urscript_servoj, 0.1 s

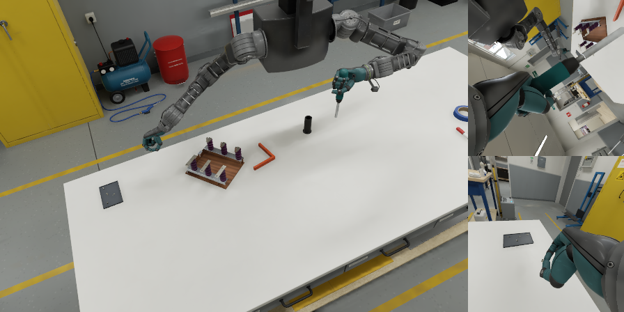R joints -44 23 56 108 7 -70 97, 137 -776 154, 31 -25 -92, -50 -86 7, 0, tips 18 39 106, 19 52 108, 7 44 67, -10 42 59. L joints 55 54 -53 125 -47 31 38, 449 -7 509, 63 -78 -2, 78 63 2, 0, tips 36 -63 103, 20 -36 71, 5 -34 70, -9 -32 63. Torso joints 427. Base. Camera 1445 -635 1340, -69 14 -71, 28 96 -8
servoj([-0.7676, 0.4046, 0.9751, 1.8925, 0.1173, -1.2172, 1.6849]) # right
rq_move(255) # right
set_thumb([0.018, 0.039, 0.106]) # right
set_index([0.019, 0.052, 0.108]) # right
set_middle([0.007, 0.044, 0.067]) # right
set_ring([-0.010, 0.042, 0.059]) # right
servoj([0.9624, 0.9383, -0.9299, 2.1753, -0.8181, 0.5446, 0.6564]) # left
rq_move(255) # left
set_thumb([0.036, -0.063, 0.103]) # left
set_index([0.020, -0.036, 0.071]) # left
set_middle([0.005, -0.034, 0.070]) # left
set_ring([-0.009, -0.032, 0.063]) # left
set_torso([0.427])
set_base([0.000, 0.000, 0.0000])

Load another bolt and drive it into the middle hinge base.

servoj([-0.7961, 0.3412, 0.9484, 1.9498, 0.0844, -1.2021, 1.7133]) # right
set_thumb([0.018, 0.041, 0.104]) # right
set_index([0.019, 0.050, 0.106]) # right
set_middle([0.007, 0.044, 0.066]) # right
servoj([0.9668, 0.9398, -0.9333, 2.1744, -0.8197, 0.5466, 0.6625]) # left
set_thumb([0.035, -0.065, 0.102]) # left
set_index([0.021, -0.044, 0.057]) # left
set_middle([0.005, -0.045, 0.057]) # left
set_ring([-0.010, -0.042, 0.054]) # left
set_torso([0.428])
set_base([0.000, 0.000, -0.0002])
